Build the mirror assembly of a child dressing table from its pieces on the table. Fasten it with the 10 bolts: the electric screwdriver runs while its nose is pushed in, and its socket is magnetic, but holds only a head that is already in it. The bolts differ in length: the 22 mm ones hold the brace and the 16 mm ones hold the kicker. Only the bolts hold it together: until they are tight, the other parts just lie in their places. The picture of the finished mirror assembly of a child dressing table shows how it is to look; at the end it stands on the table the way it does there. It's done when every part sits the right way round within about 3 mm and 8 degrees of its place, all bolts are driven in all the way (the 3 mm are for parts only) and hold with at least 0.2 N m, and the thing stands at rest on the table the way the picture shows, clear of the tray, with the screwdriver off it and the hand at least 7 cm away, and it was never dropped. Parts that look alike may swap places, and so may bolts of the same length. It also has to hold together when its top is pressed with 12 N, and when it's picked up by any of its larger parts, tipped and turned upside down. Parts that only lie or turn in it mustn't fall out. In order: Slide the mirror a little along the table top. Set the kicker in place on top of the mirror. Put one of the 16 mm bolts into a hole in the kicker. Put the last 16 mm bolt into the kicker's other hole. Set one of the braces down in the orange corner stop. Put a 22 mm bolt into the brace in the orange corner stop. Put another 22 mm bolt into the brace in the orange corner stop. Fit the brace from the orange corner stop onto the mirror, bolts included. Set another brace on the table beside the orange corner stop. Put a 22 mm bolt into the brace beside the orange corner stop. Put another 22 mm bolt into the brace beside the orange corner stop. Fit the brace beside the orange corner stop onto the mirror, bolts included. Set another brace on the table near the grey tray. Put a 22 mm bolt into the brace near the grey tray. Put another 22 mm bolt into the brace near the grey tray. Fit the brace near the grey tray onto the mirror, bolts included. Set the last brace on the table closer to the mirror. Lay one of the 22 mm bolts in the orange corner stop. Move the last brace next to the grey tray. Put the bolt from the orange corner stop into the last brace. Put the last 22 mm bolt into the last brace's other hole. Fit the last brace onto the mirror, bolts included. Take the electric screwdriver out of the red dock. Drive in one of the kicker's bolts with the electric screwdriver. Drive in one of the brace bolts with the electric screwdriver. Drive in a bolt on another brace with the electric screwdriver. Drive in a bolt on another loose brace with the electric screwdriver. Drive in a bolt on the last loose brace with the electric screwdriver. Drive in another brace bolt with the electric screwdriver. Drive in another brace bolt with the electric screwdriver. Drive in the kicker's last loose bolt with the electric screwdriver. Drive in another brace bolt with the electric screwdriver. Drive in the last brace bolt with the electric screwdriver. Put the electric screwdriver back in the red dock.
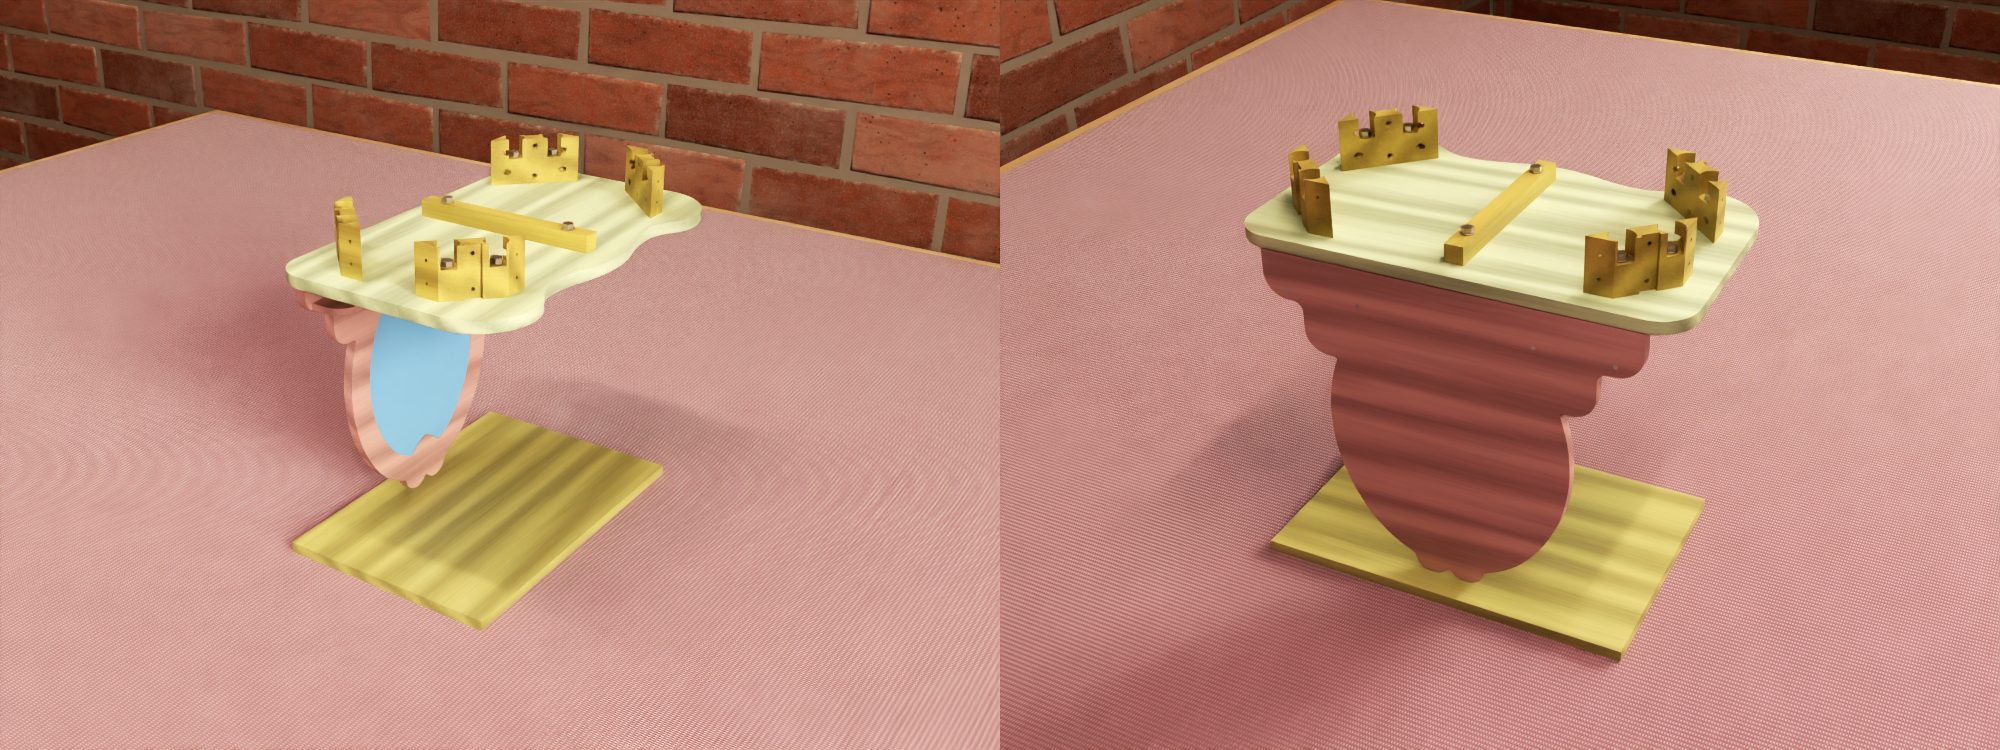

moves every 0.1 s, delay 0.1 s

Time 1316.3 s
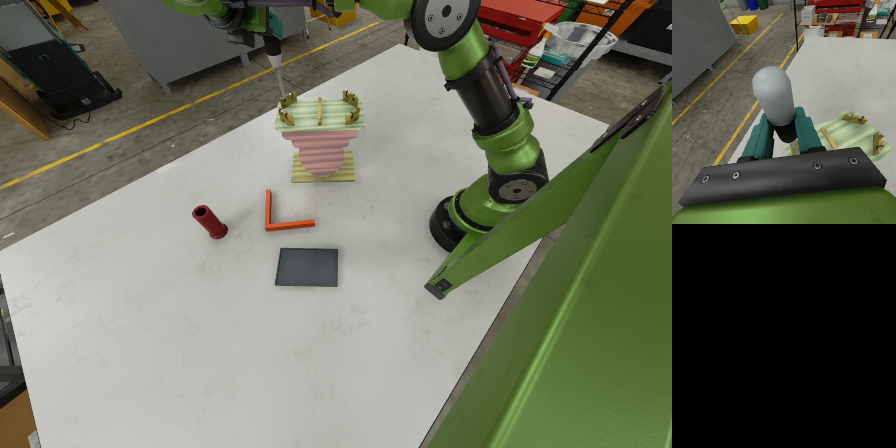C559 R465550397522550584597500474032e530528343

hold
hold
hold
hold
hold
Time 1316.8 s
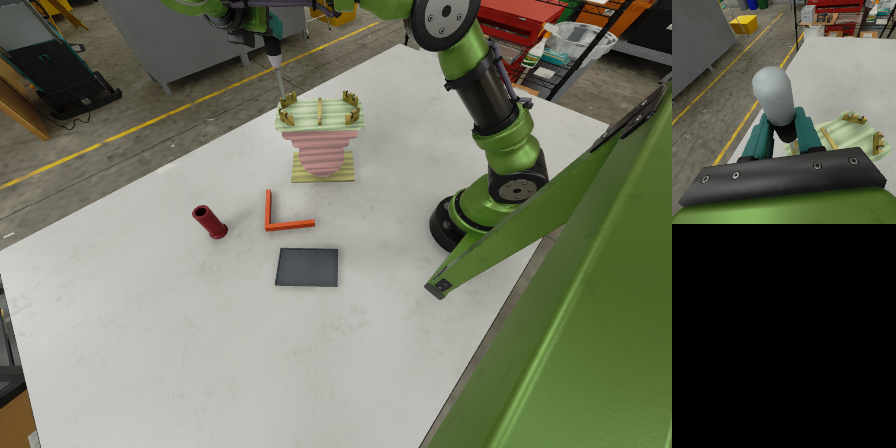C559 R465550397522550584597500474032e530528343

hold
hold
hold
hold
hold
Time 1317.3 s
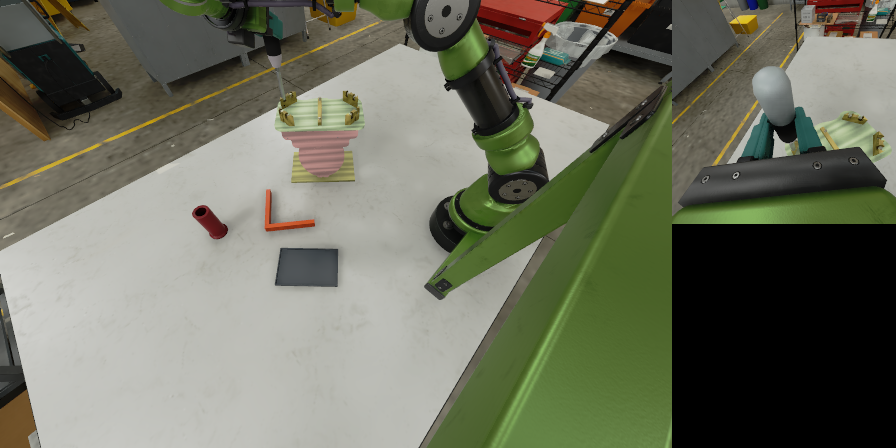C559 R465550397522550584597500474032e530528343

R500504499
hold
hold
hold
hold
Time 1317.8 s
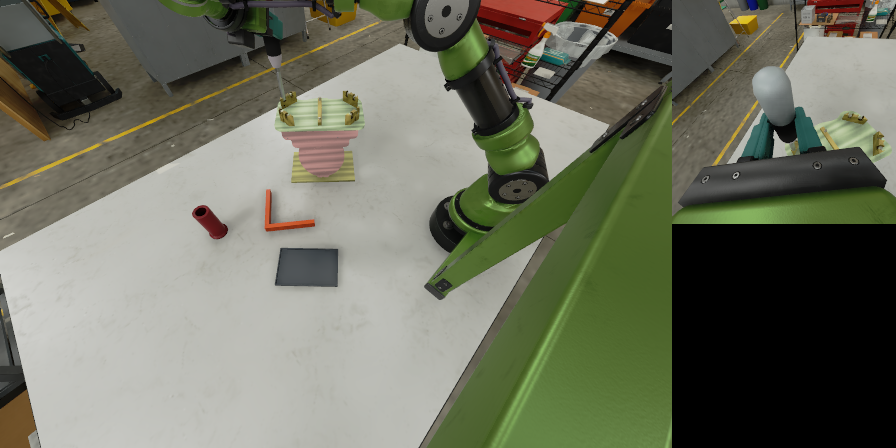C559 R465550397522550584597500474032e530528343

hold
hold
hold
hold
hold
